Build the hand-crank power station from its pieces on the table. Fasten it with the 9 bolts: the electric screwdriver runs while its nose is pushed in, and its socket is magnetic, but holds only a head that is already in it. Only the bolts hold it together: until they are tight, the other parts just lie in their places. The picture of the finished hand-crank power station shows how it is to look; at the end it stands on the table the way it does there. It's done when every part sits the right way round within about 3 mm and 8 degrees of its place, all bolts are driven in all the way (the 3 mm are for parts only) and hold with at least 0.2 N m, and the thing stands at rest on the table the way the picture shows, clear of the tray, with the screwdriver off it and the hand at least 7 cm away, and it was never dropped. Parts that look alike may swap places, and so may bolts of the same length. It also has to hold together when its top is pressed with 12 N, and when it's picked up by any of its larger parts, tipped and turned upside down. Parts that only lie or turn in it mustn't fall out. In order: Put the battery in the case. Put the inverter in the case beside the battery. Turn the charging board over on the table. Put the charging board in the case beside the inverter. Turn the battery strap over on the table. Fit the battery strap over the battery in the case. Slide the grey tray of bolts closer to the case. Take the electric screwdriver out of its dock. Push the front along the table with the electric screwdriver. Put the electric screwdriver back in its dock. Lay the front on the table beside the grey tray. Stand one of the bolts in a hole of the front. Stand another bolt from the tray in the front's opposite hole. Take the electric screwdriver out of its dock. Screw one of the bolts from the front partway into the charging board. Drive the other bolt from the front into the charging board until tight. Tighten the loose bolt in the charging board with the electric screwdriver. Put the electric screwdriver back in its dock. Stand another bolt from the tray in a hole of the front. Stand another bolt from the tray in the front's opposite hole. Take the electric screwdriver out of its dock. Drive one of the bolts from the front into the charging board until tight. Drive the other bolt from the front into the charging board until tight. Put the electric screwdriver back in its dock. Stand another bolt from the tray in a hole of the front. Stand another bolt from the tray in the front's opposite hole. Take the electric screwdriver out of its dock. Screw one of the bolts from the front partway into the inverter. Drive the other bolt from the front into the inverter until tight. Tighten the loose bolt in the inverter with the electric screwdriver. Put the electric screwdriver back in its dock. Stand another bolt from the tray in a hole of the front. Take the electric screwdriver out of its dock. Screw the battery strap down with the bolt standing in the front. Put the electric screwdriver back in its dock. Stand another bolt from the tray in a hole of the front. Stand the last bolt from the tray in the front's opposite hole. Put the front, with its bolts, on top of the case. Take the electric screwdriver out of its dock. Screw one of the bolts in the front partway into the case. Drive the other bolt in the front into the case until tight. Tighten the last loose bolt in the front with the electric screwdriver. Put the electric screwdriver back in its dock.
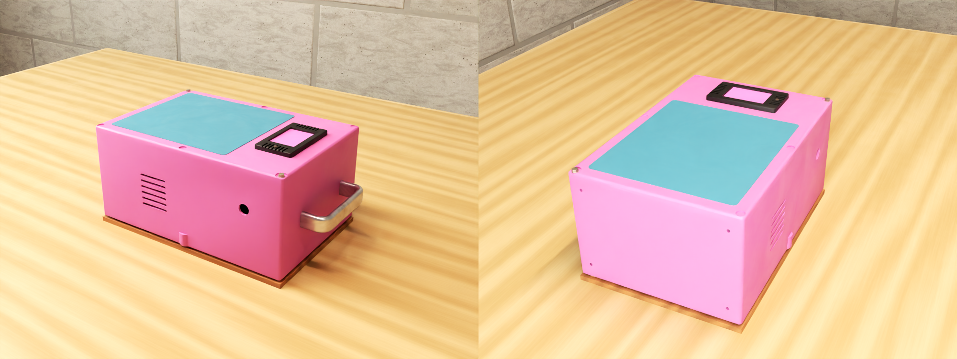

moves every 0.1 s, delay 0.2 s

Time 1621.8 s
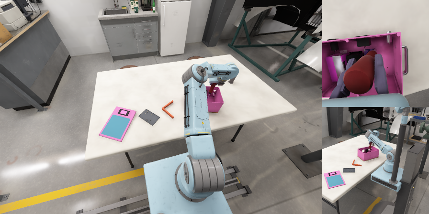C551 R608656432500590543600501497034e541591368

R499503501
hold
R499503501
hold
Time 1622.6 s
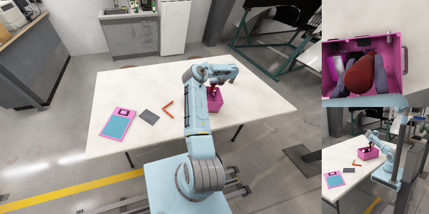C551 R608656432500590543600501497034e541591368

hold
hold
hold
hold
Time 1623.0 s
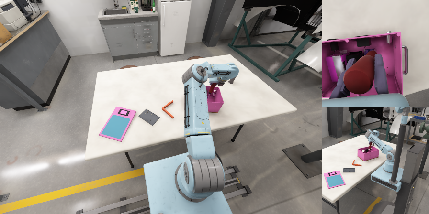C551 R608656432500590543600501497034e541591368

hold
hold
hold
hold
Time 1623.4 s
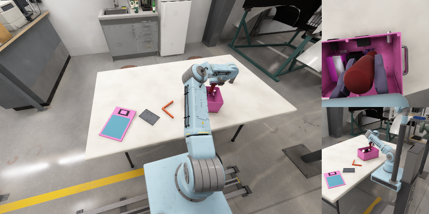C551 R608656432500590543600501497034e541591368

hold
hold
hold
hold
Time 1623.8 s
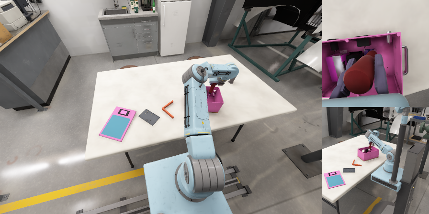C551 R608656432500590543600501497034e541591368

hold
hold
hold
hold
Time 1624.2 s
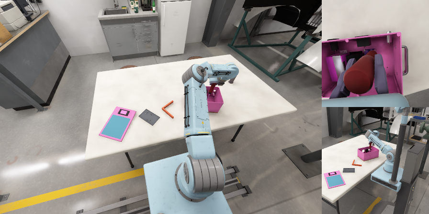C551 R608656432500590543600501497034e541591368

hold
hold
hold
hold
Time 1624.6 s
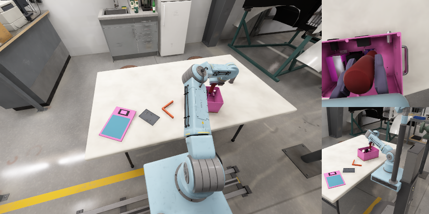C551 R608656432500590543600501497034e541591368

hold
hold
hold
hold
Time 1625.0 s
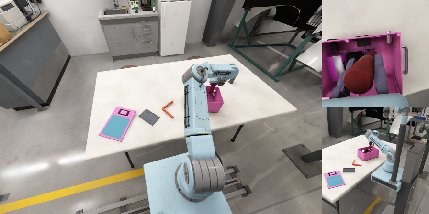C551 R608656432500590543600501497034e541591368

hold
hold
hold
hold
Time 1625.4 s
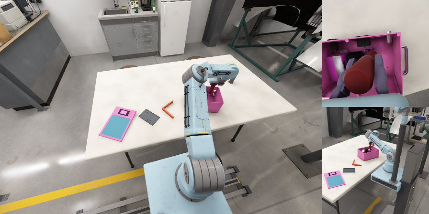C551 R608656432500590543600501497034e541591368

hold
hold
hold
hold
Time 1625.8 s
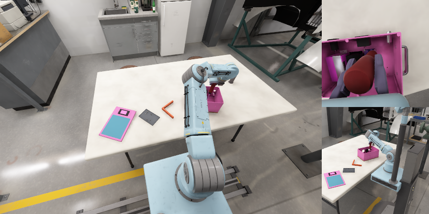C551 R608656432500590543600501497034e541591368

hold
hold
hold
hold
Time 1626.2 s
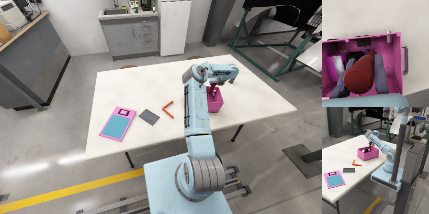C551 R608656432500590543600501497034e541591368

hold
hold
hold
hold
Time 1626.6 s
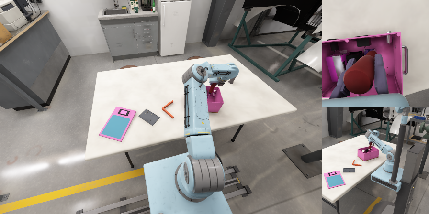C551 R608656432500590543600501497034e541591368

hold
hold
hold
hold
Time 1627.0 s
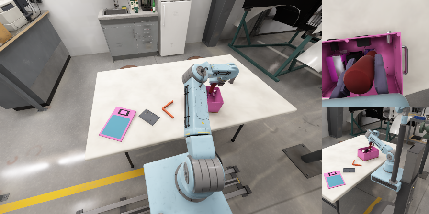C551 R608656432500590543600501497034e541591368

hold
hold
hold
hold
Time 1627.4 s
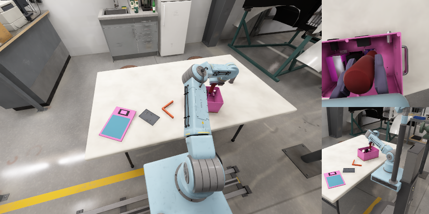C551 R608656432500590543600501497034e541591368

hold
hold
hold
hold
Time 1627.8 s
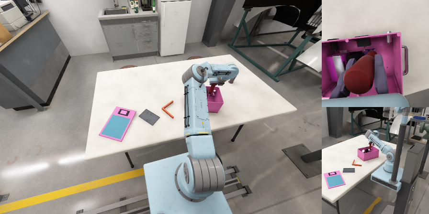C551 R608656432500590543600501497034e541591368

hold
hold
hold
hold
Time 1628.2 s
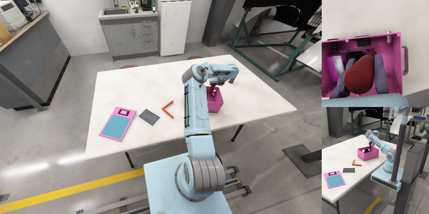C551 R608656432500590543600501497034e541591368

hold
hold
hold
hold
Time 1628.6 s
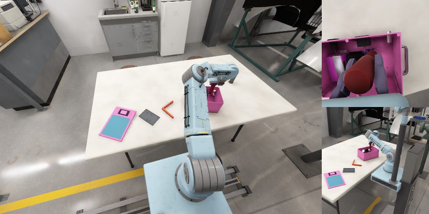C551 R608656432500590543600501497034e541591368

hold
hold
hold
hold
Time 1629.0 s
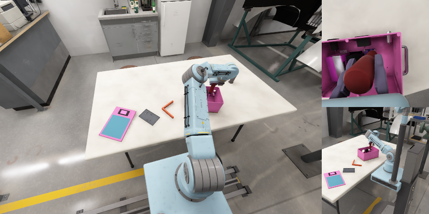C551 R608656432500590543600501497034e541591368

hold
hold
hold
hold
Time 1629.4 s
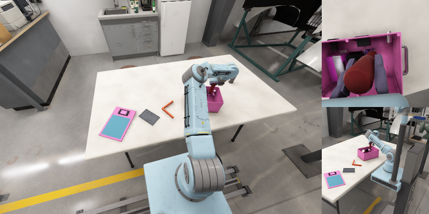C551 R608656432500590543600501497034e541591368

hold
hold
hold
hold
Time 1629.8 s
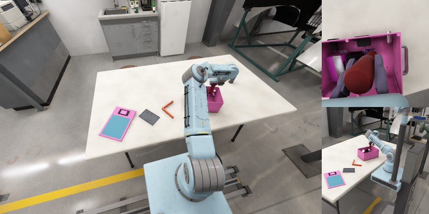C551 R608656432500590543600501497034e541591368

hold
hold
hold
hold
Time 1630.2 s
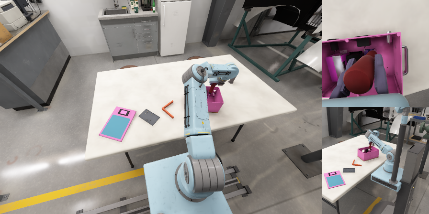C551 R608656432500590543600501497034e541591368

hold
hold
hold
hold
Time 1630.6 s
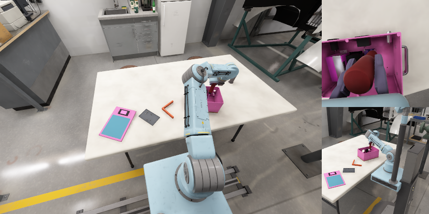C551 R608656432500590543600501497034e541591368

hold
hold
hold
hold
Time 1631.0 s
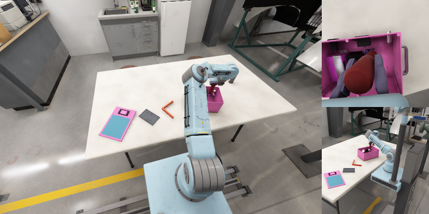C551 R608656432500590543600501497034e541591368

hold
hold
hold
hold
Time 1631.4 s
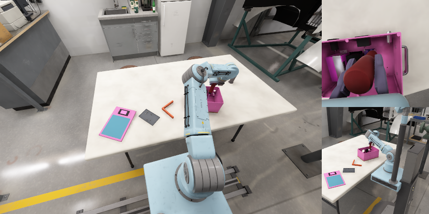C551 R608656432500590543600501497034e541591368

hold
hold
hold
hold
